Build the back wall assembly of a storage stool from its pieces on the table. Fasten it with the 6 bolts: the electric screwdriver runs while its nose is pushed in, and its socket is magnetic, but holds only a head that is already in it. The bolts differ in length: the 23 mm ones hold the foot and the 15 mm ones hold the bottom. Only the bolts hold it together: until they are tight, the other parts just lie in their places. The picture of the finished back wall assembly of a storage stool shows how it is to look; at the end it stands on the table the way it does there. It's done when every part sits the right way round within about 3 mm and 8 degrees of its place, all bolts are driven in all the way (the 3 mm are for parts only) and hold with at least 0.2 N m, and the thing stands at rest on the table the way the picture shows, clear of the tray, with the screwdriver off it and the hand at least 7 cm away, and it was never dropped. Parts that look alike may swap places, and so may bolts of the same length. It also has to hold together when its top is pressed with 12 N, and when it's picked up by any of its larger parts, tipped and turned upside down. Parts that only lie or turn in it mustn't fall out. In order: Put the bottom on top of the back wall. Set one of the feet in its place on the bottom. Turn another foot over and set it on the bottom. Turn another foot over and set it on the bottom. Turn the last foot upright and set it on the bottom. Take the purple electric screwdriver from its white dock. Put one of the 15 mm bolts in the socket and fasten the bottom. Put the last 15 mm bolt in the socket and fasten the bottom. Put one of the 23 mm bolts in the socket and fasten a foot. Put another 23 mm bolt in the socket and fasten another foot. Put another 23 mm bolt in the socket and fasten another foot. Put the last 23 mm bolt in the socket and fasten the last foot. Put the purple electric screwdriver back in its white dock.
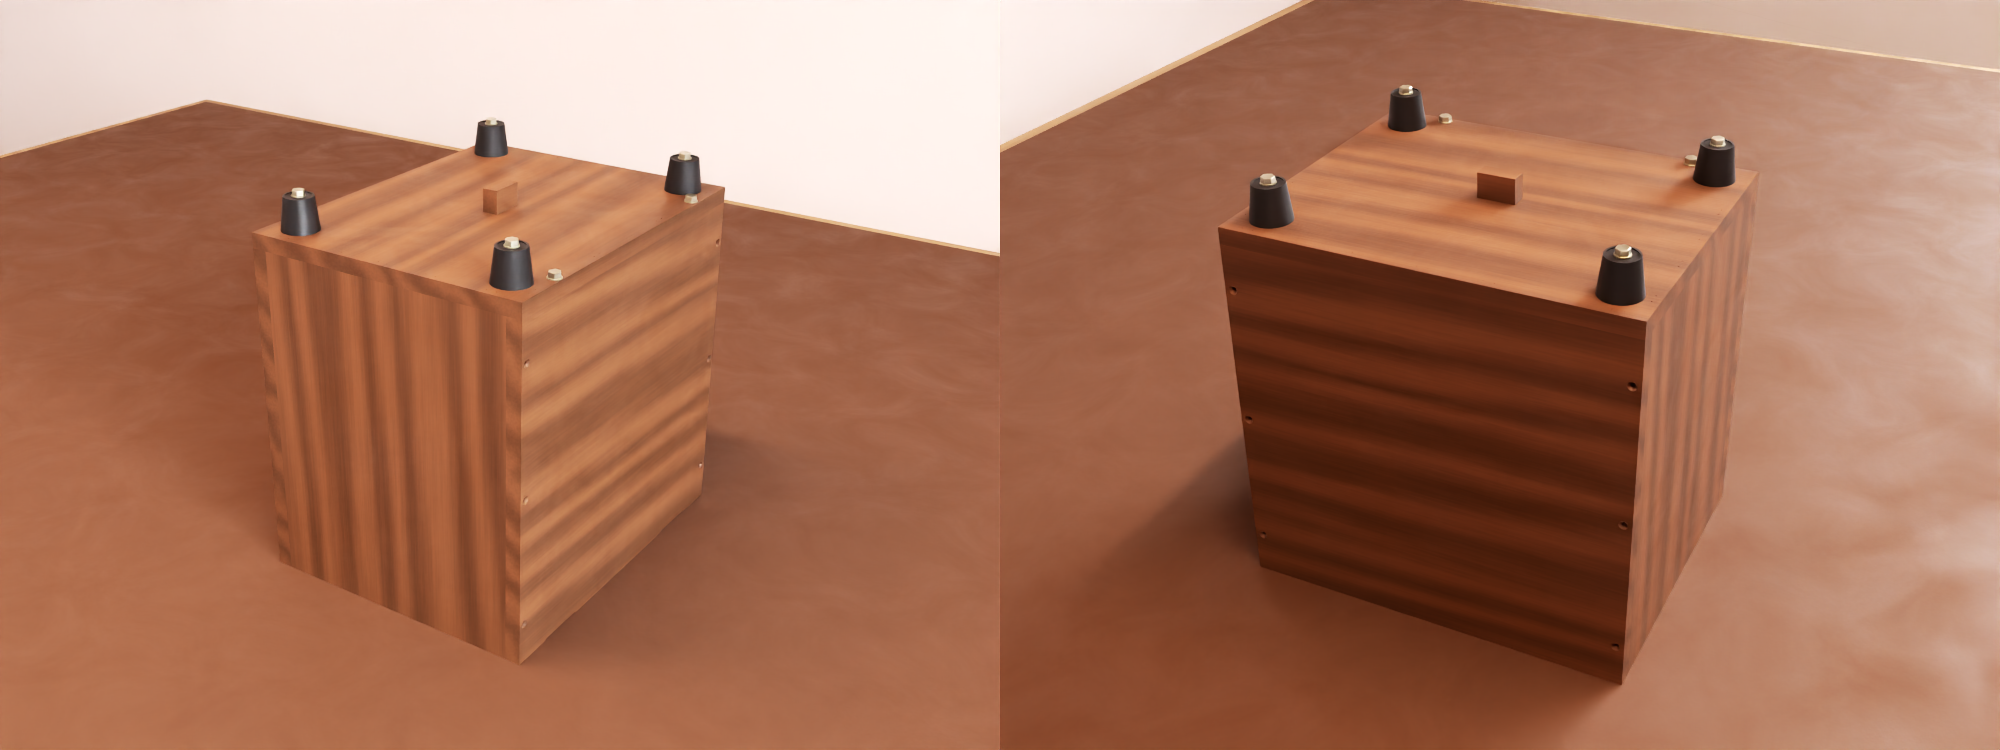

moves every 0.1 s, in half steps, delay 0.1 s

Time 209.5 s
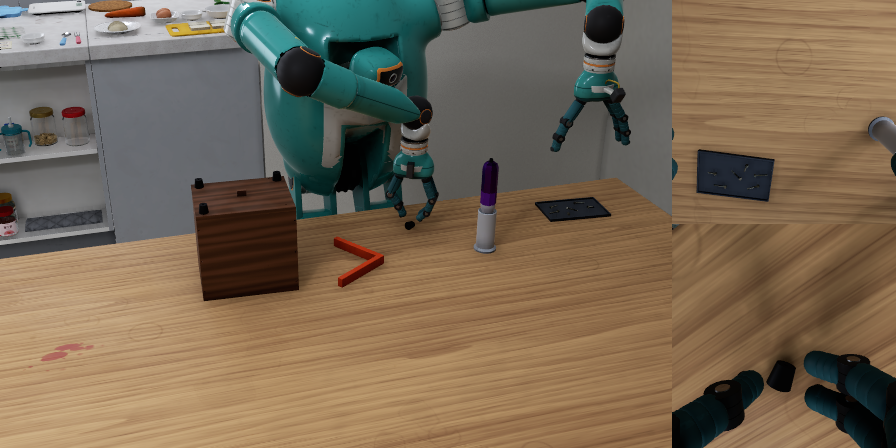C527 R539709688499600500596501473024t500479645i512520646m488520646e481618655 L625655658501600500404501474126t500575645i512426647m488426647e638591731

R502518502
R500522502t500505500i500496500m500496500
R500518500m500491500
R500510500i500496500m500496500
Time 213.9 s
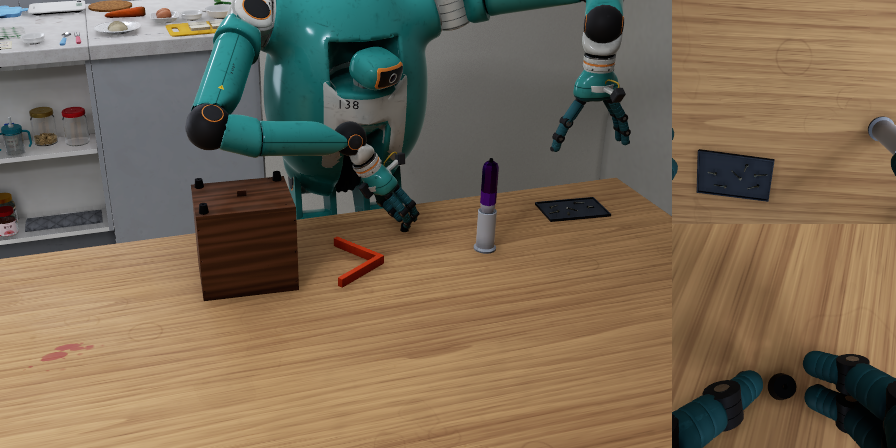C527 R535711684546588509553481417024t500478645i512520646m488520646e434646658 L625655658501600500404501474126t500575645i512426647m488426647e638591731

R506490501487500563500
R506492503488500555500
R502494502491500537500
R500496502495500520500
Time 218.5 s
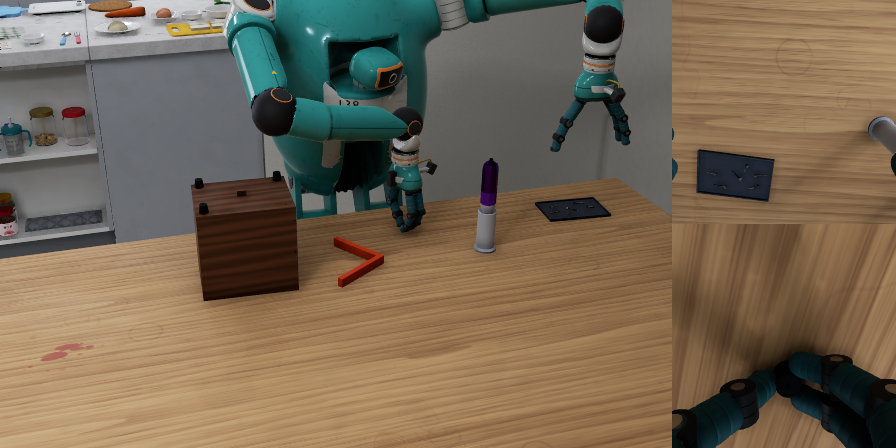C527 R535714684500600500557500418006t500488646i512511646m488511647e468638655 L625655658501600500404501474126t500575645i512426647m488426647e638591731

hold
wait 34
R500496500
R500486498
R497474494
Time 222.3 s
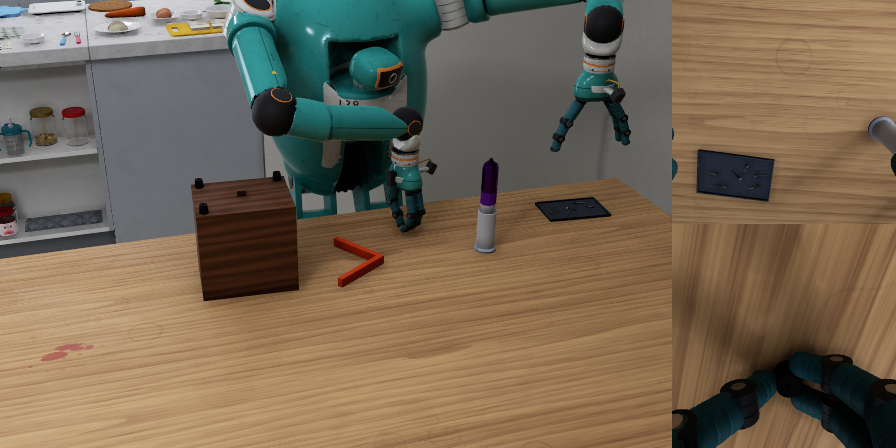C527 R535714684500600500557500418006t500488645i512511647m488511647e468638655 L625655658501600500404501474126t500575645i512426647m488426647e638591731

R489458488502504500500
R480444483502506500500
R470436470500506500500
R457430458500506502500
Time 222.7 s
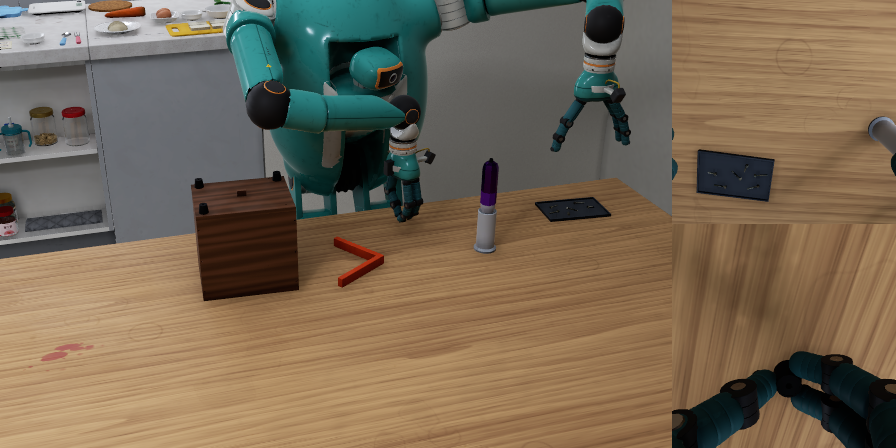C527 R533705682501600500555500417006t500488645i512511647m488511647e464633653 L625655658501600500404501474126t500575645i512426647m488426647e638591731

R449430448500506502500
R443432442500506500500
R440438439500506500500
R438444439500508500500
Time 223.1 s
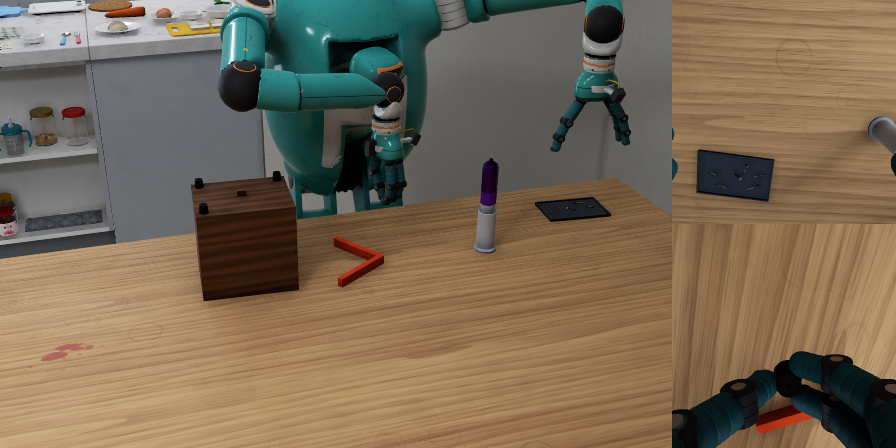C527 R522689671500600500551500414006t500488645i512511647m488511647e451622649 L625655658501600500404501474126t500575645i512426647m488426647e638591731

R436448439502508502500
R434450436502508502500
R432452434500506500500
R431454432500506500500
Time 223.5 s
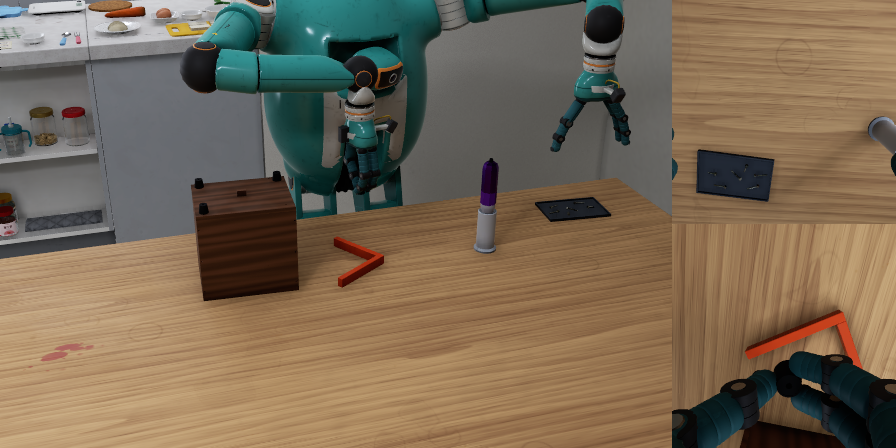C527 R508677657500600501546500411006t500488645i512511647m488511647e433613650 L625655658501600500404501474126t500575645i512426647m488426647e638591731

R429456430500508502500
R429460430500508502500
R429464430500506500500
R431470430500506500500
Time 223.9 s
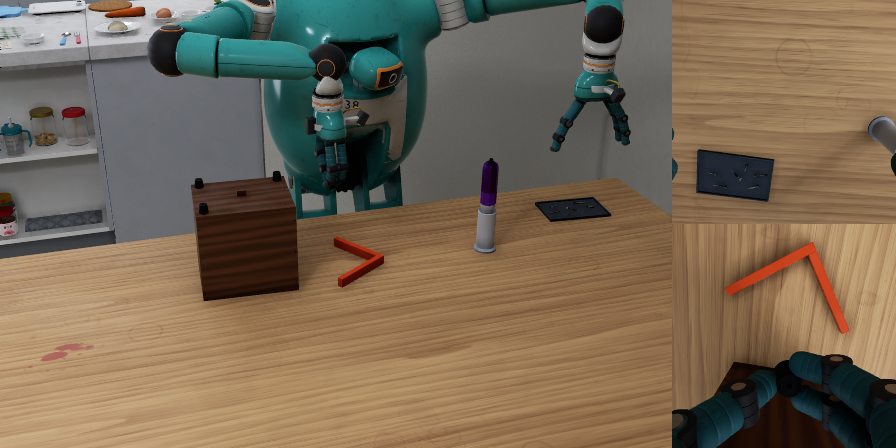C527 R492668642500600501542500409006t500488645i512511647m488511647e418606655 L625655658501600500404501474126t500575645i512426647m488426647e638591731

R436478435500508502500
R443488442500508502500
R456498454498506500500
R470510468498504500500
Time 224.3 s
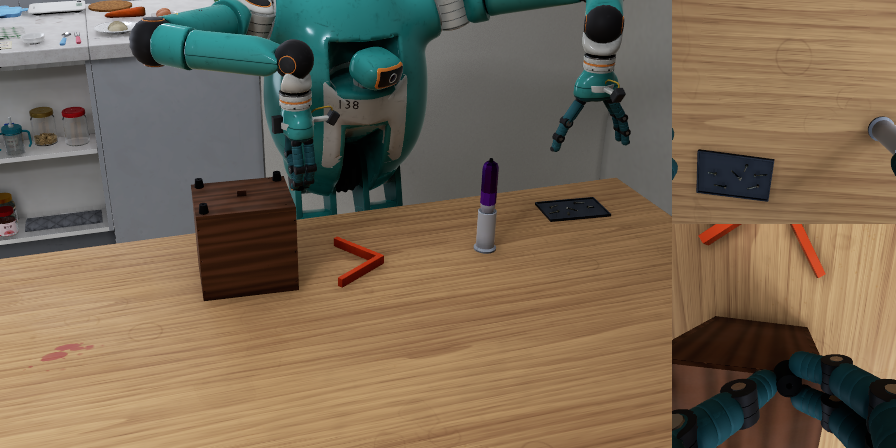C527 R478663628500600501537501407006t500488645i512511647m488511647e410603659 L625655658501600500404501474126t500575645i512426647m488426647e638591731

R482514481
R493516493500502502500
R498512498
R500508500
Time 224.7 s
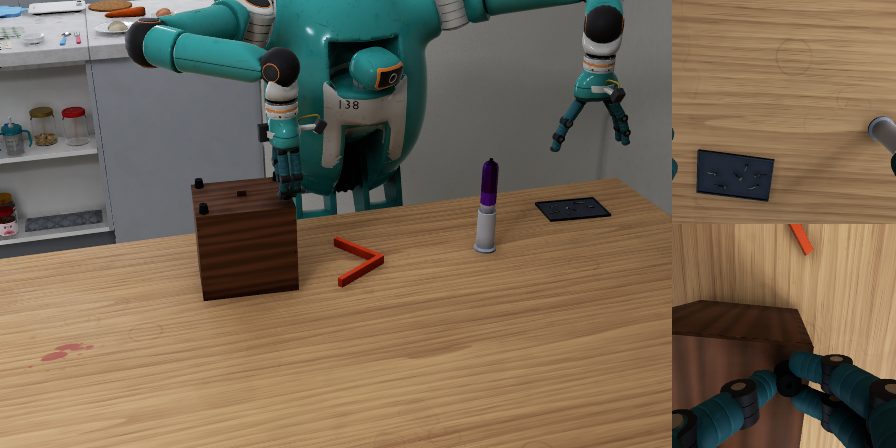C527 R473665623500600500535500406006t500488645i512511647m488511647e409604660 L625655658501600500404501474126t500575645i512426647m488426647e638591731

hold
hold
hold
hold
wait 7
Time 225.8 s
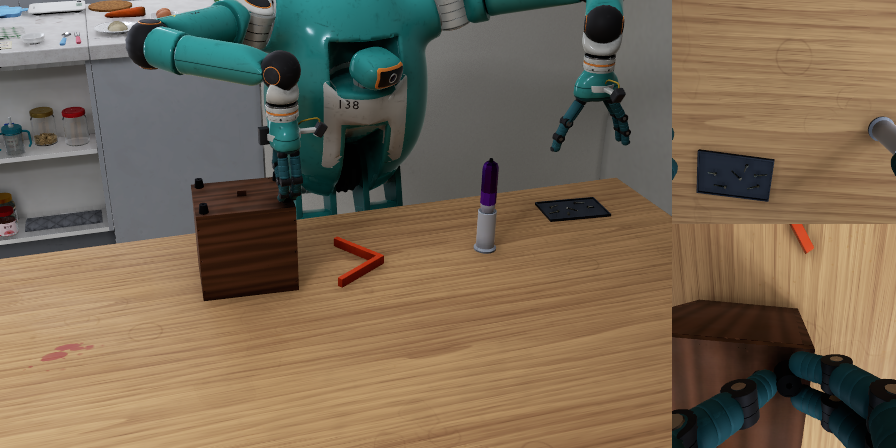C527 R473666623500600500534500406006t500488645i512511647m488511647e409605660 L625655658501600500404501474126t500575645i512426647m488426647e638591731

R500502500
R500504498
R500508498
R498508500
R498506500
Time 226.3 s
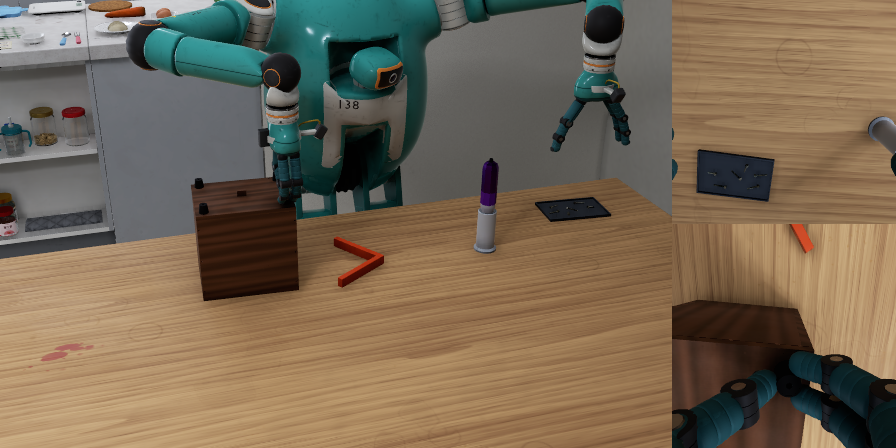C527 R473667623500600500534500406006t500488645i512511647m488511647e409605660 L625655658501600500404501474126t500575645i512426647m488426647e638591731

R500504500t500503499i500497499
R500504500t500501500i500499500m500499500
R500502500t500499500i500501500m500501500
Rt500497500i500503500m500503500
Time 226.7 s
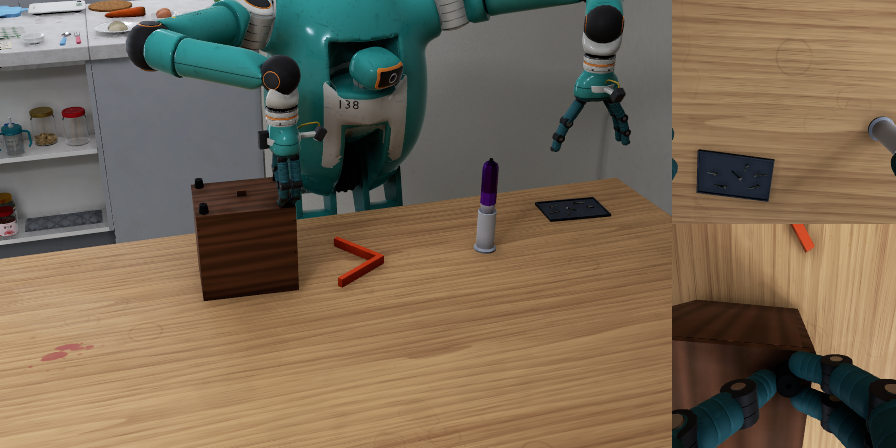C527 R473668623500600500534500406005t500488645i512511646m488511647e409606660 L625655658501600500404501474126t500575645i512426647m488426647e638591731

Rt500495500i500505500m500505500
Rt500492500i500508500m500508500
hold
hold
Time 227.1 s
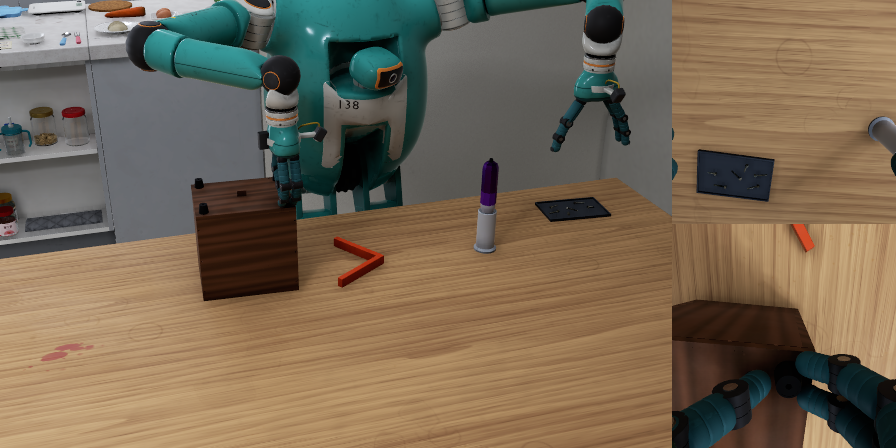C527 R473668623500600500534500406017t500482645i512517646m488517647e409606660 L625655658501600500404501474126t500575645i512426647m488426647e638591731

hold
hold
R500498500
R500488500
R500478500
